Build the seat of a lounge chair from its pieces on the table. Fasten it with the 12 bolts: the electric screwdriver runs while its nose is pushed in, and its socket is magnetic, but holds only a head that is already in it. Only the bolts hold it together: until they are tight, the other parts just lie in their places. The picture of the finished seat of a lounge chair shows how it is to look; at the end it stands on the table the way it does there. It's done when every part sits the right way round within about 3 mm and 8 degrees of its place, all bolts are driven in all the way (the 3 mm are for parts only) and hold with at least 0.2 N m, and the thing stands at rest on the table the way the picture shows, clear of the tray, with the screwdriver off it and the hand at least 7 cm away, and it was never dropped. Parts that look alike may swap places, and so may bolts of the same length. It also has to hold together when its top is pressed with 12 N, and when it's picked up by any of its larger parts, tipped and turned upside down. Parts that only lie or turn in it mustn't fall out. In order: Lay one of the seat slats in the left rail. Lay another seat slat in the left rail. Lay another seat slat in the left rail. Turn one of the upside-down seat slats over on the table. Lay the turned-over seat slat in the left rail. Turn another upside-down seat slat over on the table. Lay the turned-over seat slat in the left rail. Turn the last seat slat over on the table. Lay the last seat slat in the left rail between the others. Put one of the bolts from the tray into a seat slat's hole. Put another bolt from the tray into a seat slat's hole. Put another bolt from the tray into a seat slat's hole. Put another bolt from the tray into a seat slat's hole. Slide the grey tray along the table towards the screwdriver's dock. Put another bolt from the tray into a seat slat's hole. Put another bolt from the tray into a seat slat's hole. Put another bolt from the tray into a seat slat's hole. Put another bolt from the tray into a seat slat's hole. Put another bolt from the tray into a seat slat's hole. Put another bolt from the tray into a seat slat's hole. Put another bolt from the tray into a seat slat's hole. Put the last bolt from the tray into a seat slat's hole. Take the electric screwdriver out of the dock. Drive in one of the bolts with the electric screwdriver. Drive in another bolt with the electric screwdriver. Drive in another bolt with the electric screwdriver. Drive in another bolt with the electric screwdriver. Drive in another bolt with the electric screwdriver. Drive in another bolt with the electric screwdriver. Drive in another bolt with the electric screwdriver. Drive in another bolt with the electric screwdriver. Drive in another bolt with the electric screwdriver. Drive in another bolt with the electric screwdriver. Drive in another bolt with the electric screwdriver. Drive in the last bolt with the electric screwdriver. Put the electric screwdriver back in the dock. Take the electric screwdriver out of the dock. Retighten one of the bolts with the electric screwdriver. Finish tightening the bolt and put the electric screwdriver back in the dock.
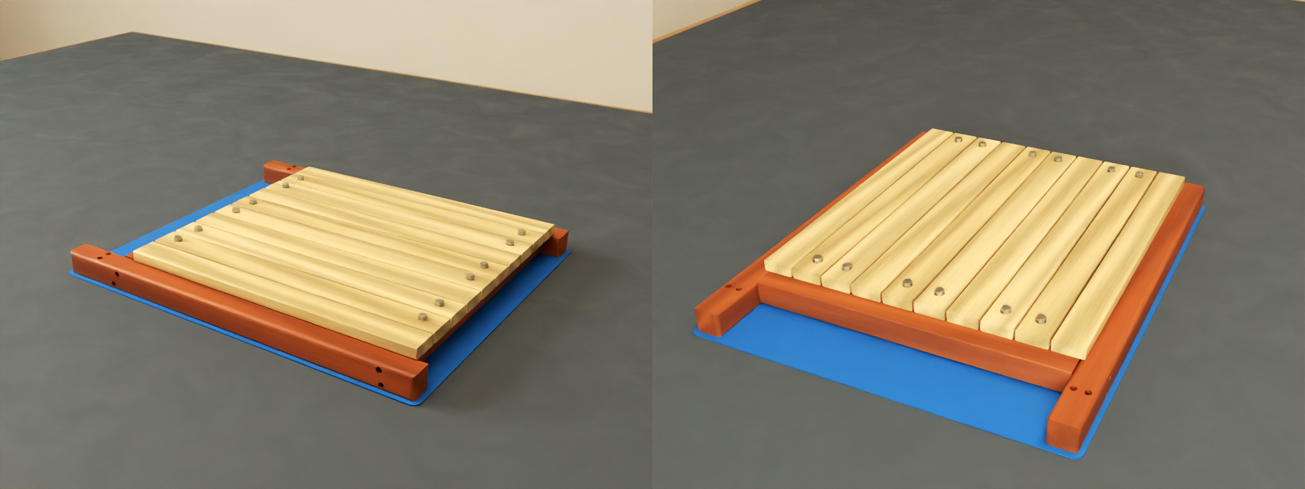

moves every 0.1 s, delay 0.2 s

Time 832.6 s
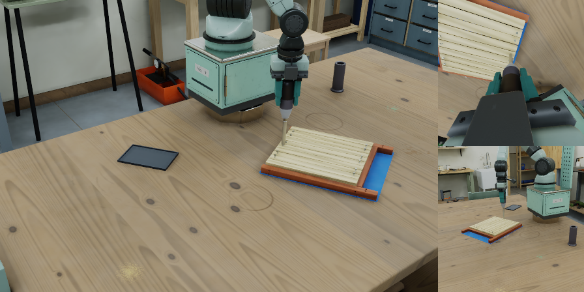C530 R544652575500600501400500498036e495528583

hold
hold
R500502500
hold
hold
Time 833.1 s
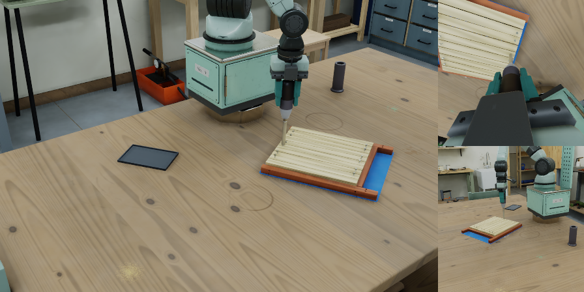C530 R544652575500600501400500498036e496528583

hold
R500502500
hold
hold
hold
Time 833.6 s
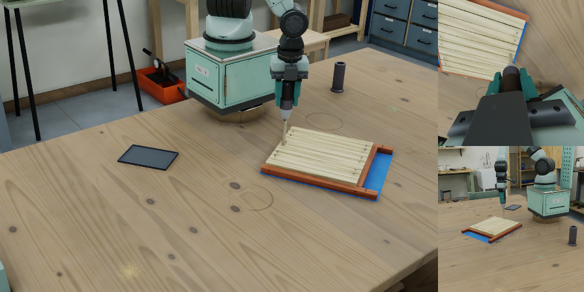C530 R544652575500600501400500498036e496528583

R500502500
hold
hold
hold
R499502500
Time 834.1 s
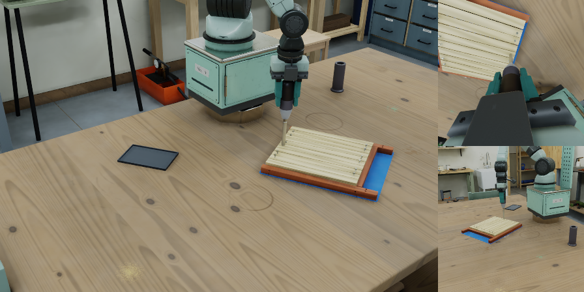C530 R544652575500600501400500498036e496528583

hold
hold
R500502500
hold
hold
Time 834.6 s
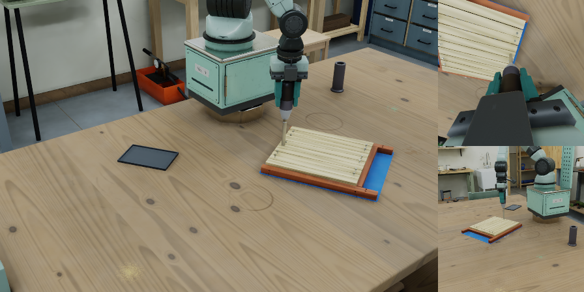C530 R544652575500600501400500498036e496528583

hold
R500502500
hold
hold
hold
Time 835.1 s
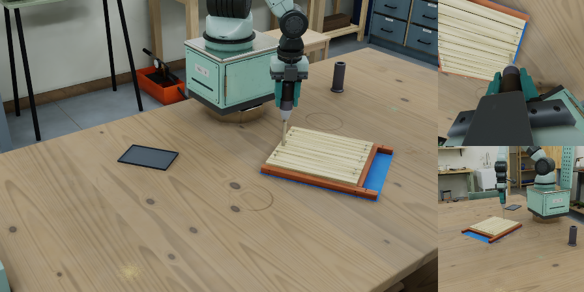C530 R544652575500600501400500498036e496528583

R499502500
hold
hold
R500502500
hold
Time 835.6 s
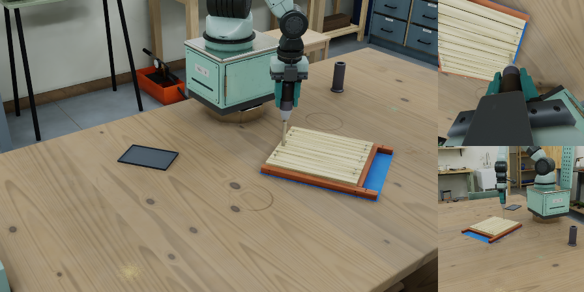C530 R544652575500600501400500498036e496529583

hold
hold
hold
hold
R500502500
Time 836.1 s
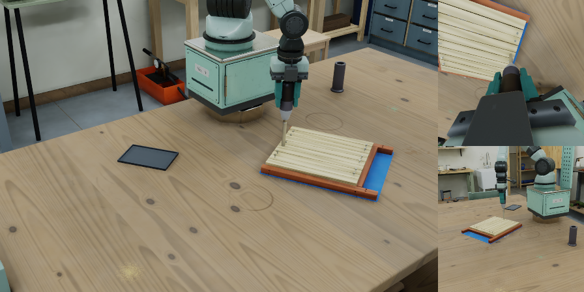C530 R544653575500600501400500497036e496529582

hold
hold
hold
hold
hold
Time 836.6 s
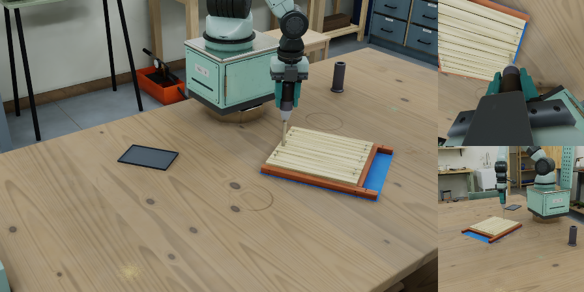C530 R544653575500600501400500498036e496529582

hold
hold
hold
hold
hold
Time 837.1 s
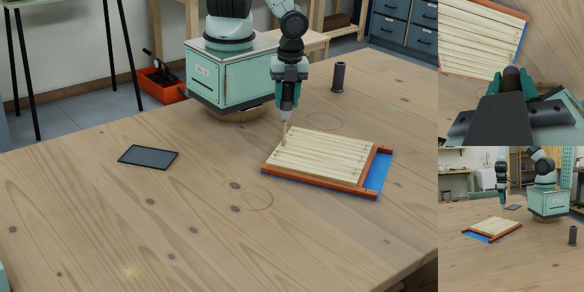C530 R544653575500600501400500498036e496529582

hold
hold
hold
hold
hold
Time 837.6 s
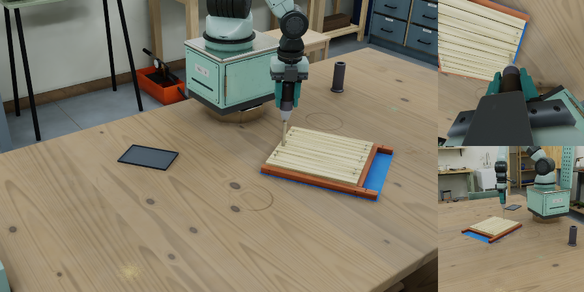C530 R544653575500600501400500498036e496529582

hold
hold
hold
R499501500
R499499500
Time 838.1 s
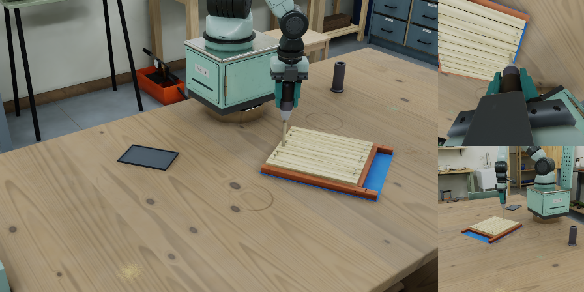C530 R544653575500600501400500498036e496529582

R498496498
R496492494
R493489488
R490487482
R490492480
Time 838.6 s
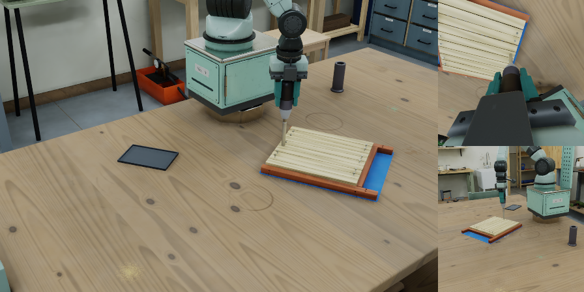C530 R543651574500600501400500498036e493528584

R492497481
R495501485
R498502491
R499502496
hold
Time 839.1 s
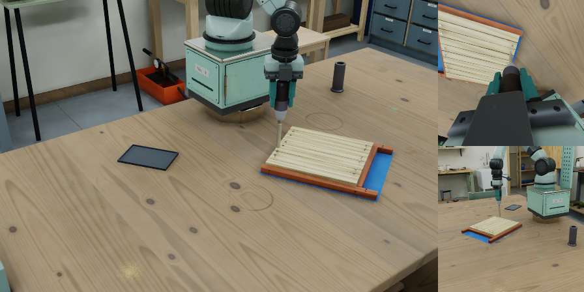C530 R539649565500600501400500498036e488530583

hold
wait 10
R500500500
R501502500
R501504500
R500503500
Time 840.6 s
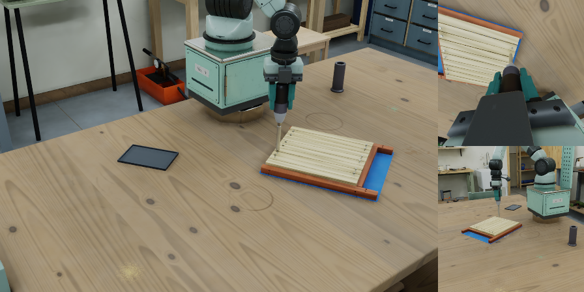C530 R539650565500600501400500498036e488530583

R500503500
hold
R500502501
R500502501
R500503501
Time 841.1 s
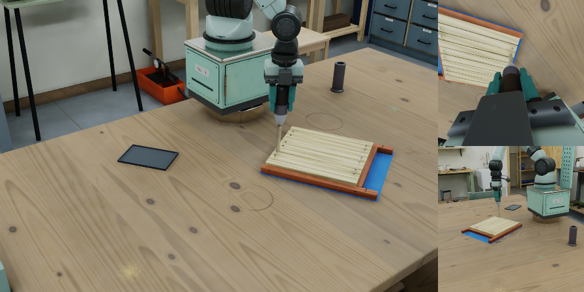C530 R539650565500600501400500498036e488531582

hold
R500502500
hold
hold
hold
R500502500
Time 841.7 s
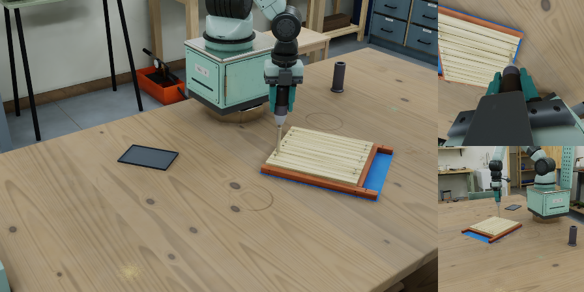C530 R539651565500600501400500498036e489531582

hold
hold
hold
hold
hold
hold
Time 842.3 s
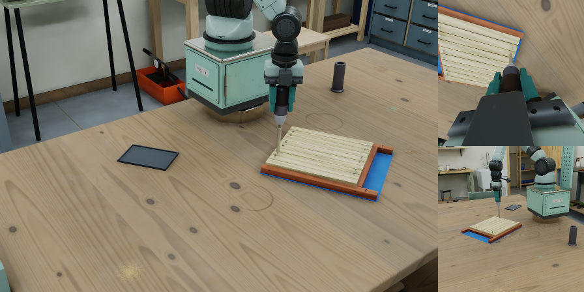C530 R539651565500600501400500498036e489531582

hold
hold
R500502500
R500503500
hold
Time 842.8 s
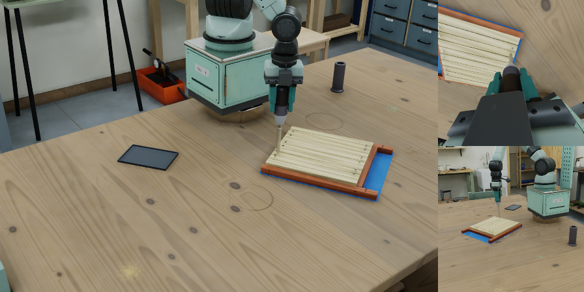C530 R539651565500600501400500498036e489531582

hold
hold
hold
hold
hold
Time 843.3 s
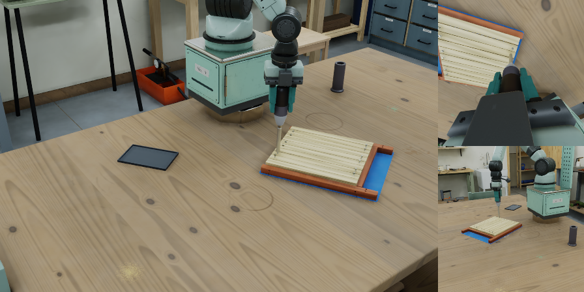C530 R539651565500600501400500498036e489531581

R500503500
hold
R500502500
hold
hold
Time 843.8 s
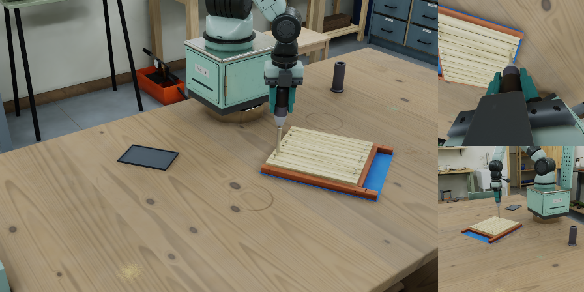C530 R539652565500600501400500498036e489531581

hold
R500503500
hold
R500502500
hold
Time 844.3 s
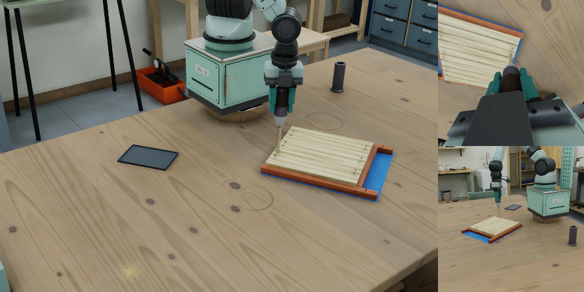C530 R539652565500600501400500498036e489531581

hold
hold
hold
R500502500
hold
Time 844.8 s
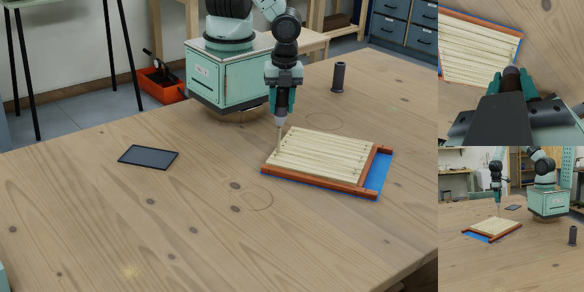C530 R539652565500600501400500498036e489531581

hold
R500503500
hold
R500502500
hold
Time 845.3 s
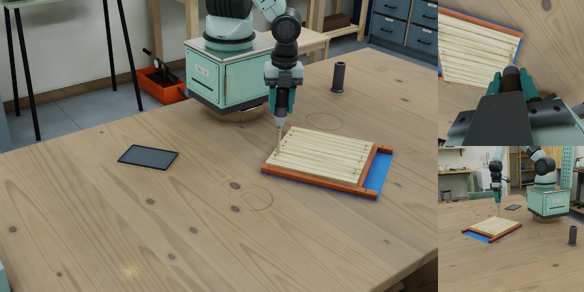C530 R539652565500600501400500498036e489532581

hold
hold
hold
R500502500
hold
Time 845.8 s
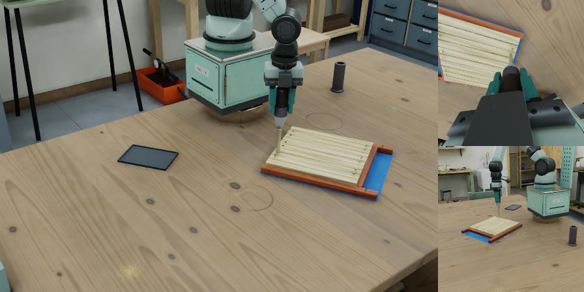C530 R539652565500600501400500498036e489532581

hold
hold
R499503500
hold
R500502500
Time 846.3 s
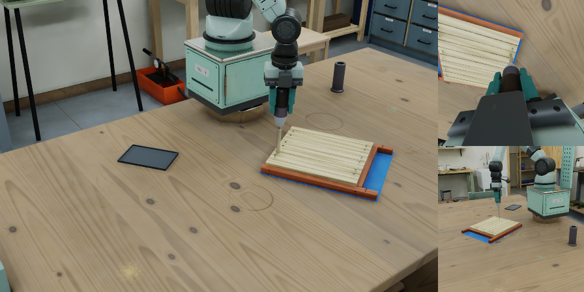C530 R539652565500600501400500498036e489532581

R500501500
hold
R500502500
R500503500
hold
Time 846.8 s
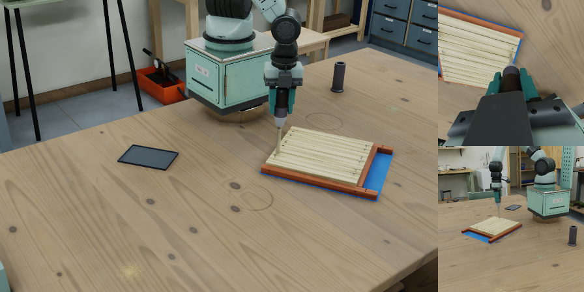C530 R539652565500600501400500498036e489532581

hold
hold
hold
hold
hold
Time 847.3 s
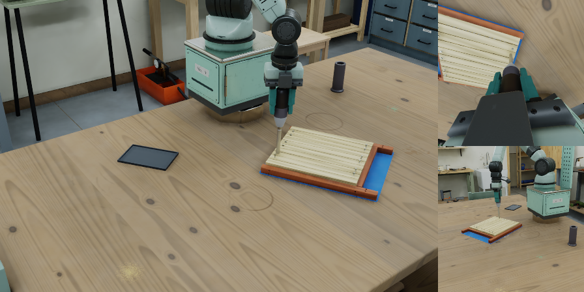C530 R539653565500600501400500498036e489532580

hold
hold
hold
hold
Re496504497
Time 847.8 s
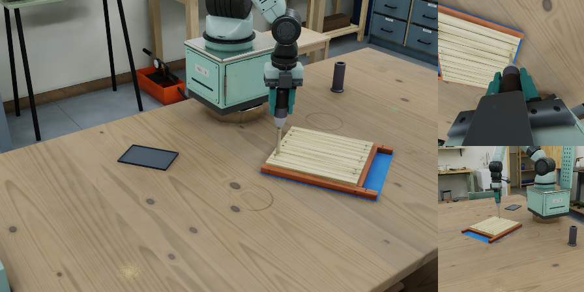C530 R539653565500600501400500498036e489532580

hold
hold
hold
hold
hold
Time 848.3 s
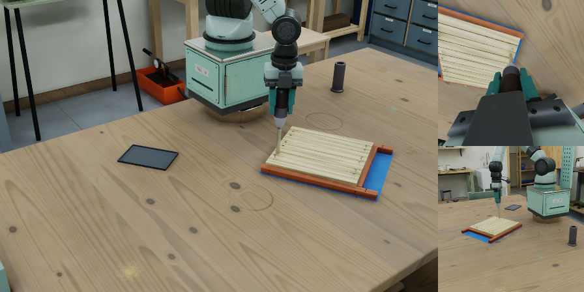C530 R539653565500600501400500498036e488533580

hold
hold
hold
hold
hold
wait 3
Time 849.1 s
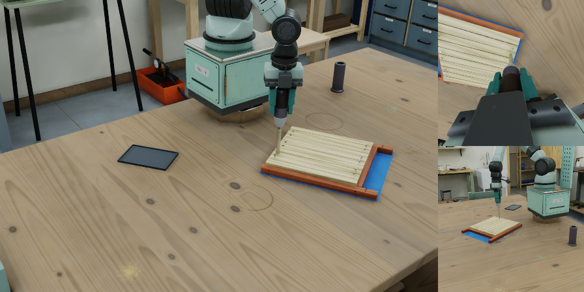C530 R539653565500600501400500498036e488533580

hold
R500500500
R500499500
R499496498
R498493497
R497491494
